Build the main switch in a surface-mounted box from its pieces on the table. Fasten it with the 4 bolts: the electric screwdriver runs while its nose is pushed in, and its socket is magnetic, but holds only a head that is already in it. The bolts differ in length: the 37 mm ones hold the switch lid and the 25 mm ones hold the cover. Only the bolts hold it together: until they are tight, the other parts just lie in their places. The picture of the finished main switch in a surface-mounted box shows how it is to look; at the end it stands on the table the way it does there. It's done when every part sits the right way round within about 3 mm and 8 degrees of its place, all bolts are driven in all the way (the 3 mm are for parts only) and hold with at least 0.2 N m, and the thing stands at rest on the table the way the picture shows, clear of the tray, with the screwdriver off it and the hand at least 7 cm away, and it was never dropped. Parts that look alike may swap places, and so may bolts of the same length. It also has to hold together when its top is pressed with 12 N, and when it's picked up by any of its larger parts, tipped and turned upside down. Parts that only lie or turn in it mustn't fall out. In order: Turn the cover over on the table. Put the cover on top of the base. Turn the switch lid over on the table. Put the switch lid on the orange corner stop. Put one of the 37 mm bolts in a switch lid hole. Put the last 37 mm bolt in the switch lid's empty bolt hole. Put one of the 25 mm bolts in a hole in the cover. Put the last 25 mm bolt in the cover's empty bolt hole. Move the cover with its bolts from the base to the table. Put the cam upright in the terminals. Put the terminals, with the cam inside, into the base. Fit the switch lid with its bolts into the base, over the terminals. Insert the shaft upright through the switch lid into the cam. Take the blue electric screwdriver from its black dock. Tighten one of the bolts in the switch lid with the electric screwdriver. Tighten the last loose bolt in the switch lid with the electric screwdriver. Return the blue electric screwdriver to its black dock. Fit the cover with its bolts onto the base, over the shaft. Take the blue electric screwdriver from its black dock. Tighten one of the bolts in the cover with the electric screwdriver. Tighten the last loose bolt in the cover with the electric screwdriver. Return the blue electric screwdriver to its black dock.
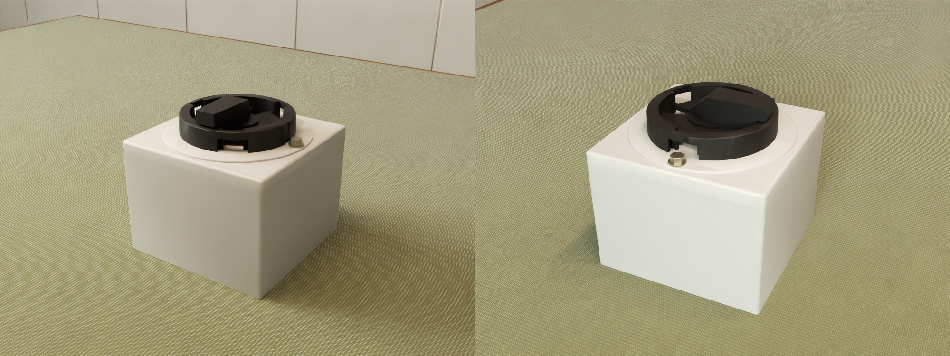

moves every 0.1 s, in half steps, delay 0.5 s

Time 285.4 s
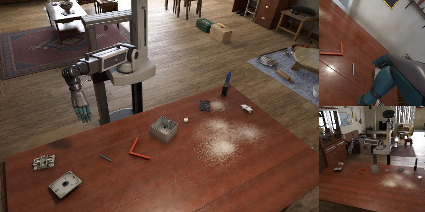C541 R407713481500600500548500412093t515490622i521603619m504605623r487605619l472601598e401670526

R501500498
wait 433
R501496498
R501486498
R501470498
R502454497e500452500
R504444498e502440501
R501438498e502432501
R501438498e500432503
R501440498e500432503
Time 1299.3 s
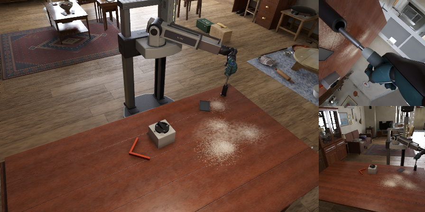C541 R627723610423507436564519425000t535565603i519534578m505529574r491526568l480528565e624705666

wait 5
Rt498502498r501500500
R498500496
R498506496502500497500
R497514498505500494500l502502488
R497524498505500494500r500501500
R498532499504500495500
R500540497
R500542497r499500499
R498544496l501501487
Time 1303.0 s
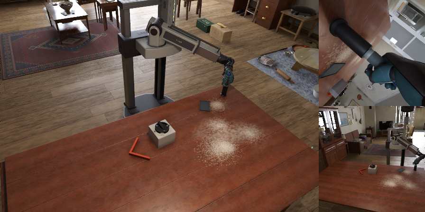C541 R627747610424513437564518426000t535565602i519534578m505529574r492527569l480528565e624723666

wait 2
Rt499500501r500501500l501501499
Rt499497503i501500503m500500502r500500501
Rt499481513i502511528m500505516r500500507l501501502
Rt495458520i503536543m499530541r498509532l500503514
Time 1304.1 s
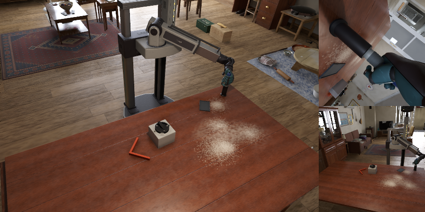C541 R627747610423512437564519426000t534549614i520542603m505535592r491526578l480529571e624723666

Rm500508499l501510496
Rl501506497
R500500500
R510500507
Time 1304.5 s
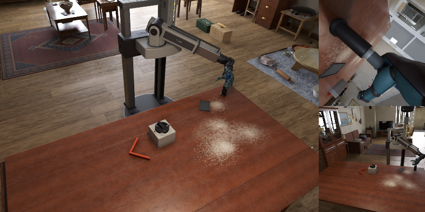C541 R627747610424512437564519426093t516492622i522602620m504599623r488601621l471593602e624723666

R524500518
R541500532
R553500543
R558500547
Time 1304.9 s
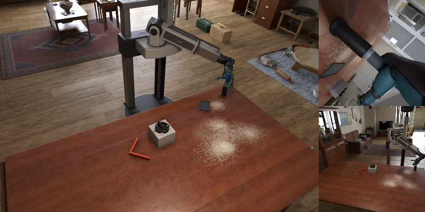C541 R627747610424512437564519426093t515490622i521604619m504605623r487605620l472601599e624723666

R556498543
R541498529500498500500
R524500518
hold
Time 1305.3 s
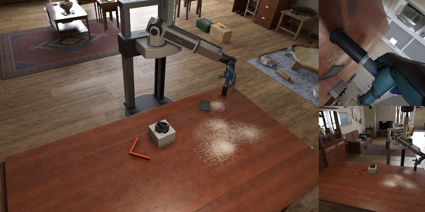C541 R635747617424512437565519426093t515490622i521604619m504605623r487605620l472601598e632724671

hold
hold
R500500497
hold
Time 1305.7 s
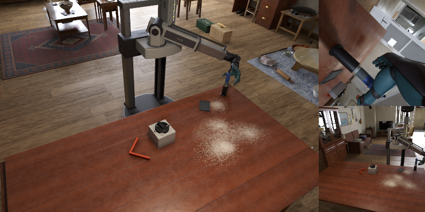C541 R644747624424512436565519426093t515490622i521604619m504605623r487605620l472601598e640724678

hold
hold
hold
hold
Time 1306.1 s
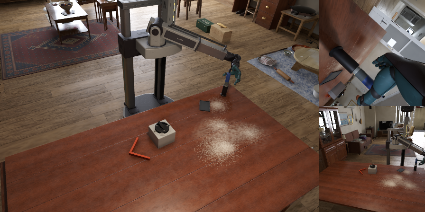C541 R644747624424512436565519426093t515490622i521604619m504605623r487605620l472601598e640724678

hold
hold
hold
hold
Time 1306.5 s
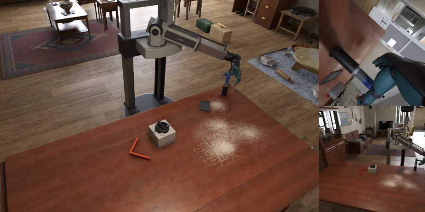C541 R644747624424512436565519426093t515490622i521604619m504605623r487605620l472601598e640724678

done
